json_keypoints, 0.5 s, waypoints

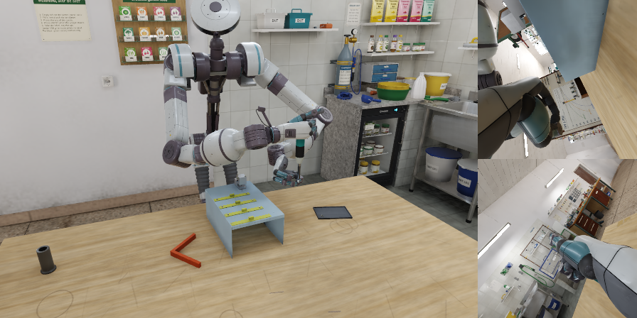R 675 211 415, -54 84 2, 84 54 2, 0, tips 84 118 98, 32 49 81, 7 49 83. L 723 145 179, 90 41 -12, -43 89 -14, 0, tips 24 -50 133, 28 -65 135, 9 -55 81. Base. Camera 1755 -470 752, -88 30 -37, 33 94 -1
{"right": {"points": [739.9, 110.3, 413.1, 666.9, 206.1, 414.9, 683.8, 216.8, 415.3], "thumb": [83.8, 117.6, 98.3], "index": [32.3, 48.7, 81.1], "middle": [6.8, 48.7, 82.9]}, "left": {"points": [614.2, 95.6, 193.0, 718.2, 154.2, 177.2, 726.8, 136.4, 180.1], "thumb": [23.8, -50.1, 133.0], "index": [27.8, -65.3, 135.2], "middle": [8.9, -54.9, 81.4]}, "base": [0.0, 0.0, 0.000]}

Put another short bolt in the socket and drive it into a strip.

{"right": {"points": [738.8, 112.0, 397.5, 665.8, 207.8, 398.1, 682.6, 218.5, 398.4], "thumb": [83.4, 117.9, 98.2], "index": [32.1, 51.4, 75.0], "middle": [7.1, 52.0, 75.3]}, "left": {"points": [613.9, 94.8, 194.6, 717.9, 153.5, 178.9, 726.5, 135.6, 181.8], "thumb": [24.0, -52.0, 131.8], "index": [28.7, -62.7, 133.9], "middle": [8.8, -54.8, 81.4]}, "base": [0.1, 0.0, 0.000]}
